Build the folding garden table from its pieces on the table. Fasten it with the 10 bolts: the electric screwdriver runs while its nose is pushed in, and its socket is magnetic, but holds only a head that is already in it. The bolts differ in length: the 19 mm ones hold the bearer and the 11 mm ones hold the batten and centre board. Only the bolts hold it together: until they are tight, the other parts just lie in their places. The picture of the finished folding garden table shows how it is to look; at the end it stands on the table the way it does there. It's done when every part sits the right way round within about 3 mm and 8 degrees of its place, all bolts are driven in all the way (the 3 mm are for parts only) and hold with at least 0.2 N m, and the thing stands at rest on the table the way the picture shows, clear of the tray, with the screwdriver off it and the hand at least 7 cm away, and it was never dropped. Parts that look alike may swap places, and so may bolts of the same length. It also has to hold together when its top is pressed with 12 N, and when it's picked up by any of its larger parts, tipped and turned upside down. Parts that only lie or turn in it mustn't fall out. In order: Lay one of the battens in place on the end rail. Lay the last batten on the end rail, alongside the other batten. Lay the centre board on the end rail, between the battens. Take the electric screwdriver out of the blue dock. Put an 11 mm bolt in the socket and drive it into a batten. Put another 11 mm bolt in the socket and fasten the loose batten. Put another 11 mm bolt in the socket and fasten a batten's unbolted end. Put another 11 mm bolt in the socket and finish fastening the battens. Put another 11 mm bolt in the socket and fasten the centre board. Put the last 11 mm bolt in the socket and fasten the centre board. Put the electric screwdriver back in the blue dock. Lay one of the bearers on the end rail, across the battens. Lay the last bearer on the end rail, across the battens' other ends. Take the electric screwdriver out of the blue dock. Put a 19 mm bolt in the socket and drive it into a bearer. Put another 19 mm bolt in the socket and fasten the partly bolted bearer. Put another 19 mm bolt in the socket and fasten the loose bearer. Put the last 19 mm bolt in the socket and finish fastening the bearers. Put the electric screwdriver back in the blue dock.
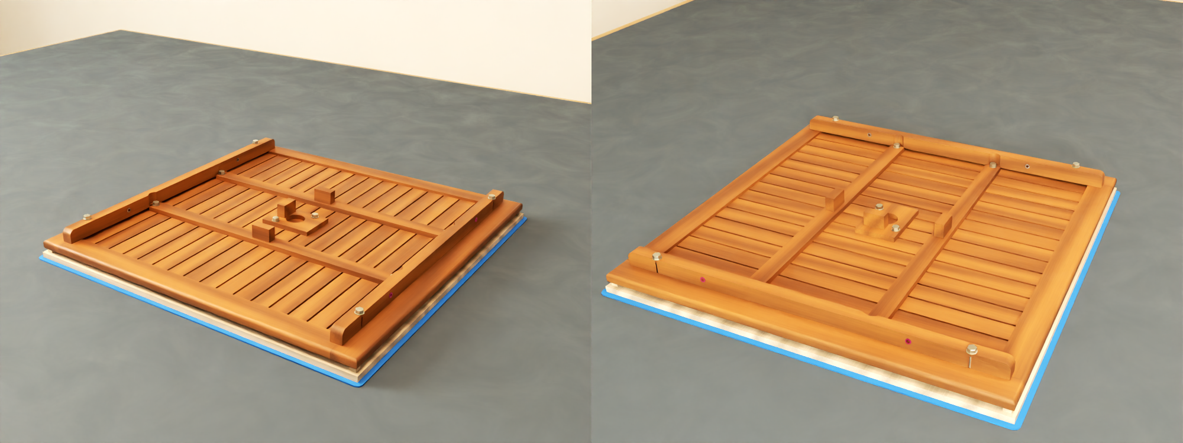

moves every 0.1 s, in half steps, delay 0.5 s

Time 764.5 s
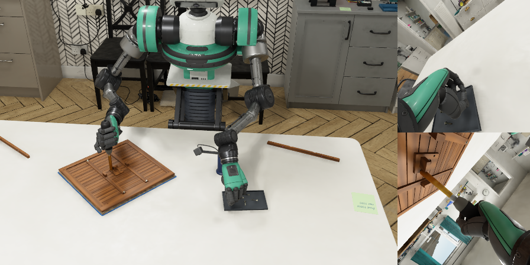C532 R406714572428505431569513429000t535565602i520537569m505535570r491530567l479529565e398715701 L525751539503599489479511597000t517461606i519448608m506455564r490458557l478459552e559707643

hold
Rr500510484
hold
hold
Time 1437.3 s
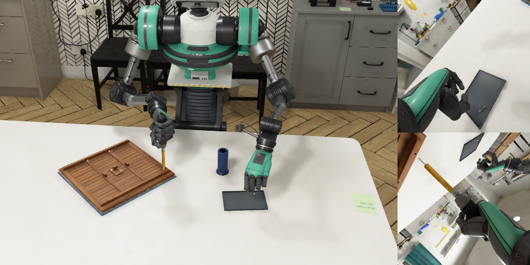C532 R460704563456501410588521457000t536565602i520538569m505536570r491529567l479528567e417721683 L543739544500600501544500590003t517466606i518440608m506457574r490460566l479461559e579701644

R502502501 L505514510501510498500
R502504501m501507482r498513483 L506522516502516497500
R501504498 L507526519502520497500
R500504500i501506485 L506528520503522499500
R500502500 L506528520503522499500
R499502502i501506484m500507482 L506528520504522498500
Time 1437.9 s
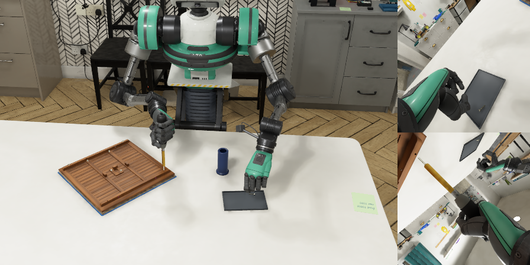C532 R460704563456501410588521457000t536565602i520538569m505536570r491529567l479528567e417721683 L543740544500600501545500589004t517467606i518439608m506456574r490460566l479461559e579701644

L506526520504522498500
R500500500 L507526519504522498500
R502500501 L506524516503518499500
R502500501 L504520512501512498500
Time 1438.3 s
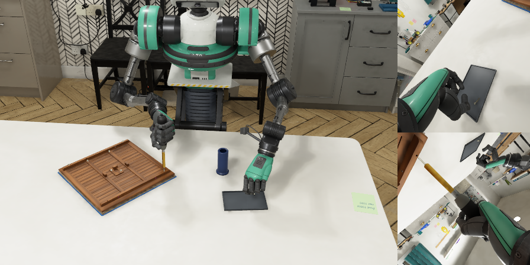C532 R460705562456501410588521457000t536565602i520538569m506536570r491529567l479528567e417721683 L544745548502600502558497582004t517467606i518439608m506456574r490460566l479461559e581702645

R502500501 L502516508500506500500
R500500500r499513483 L502514504
L501512503
R500500500 L500508500
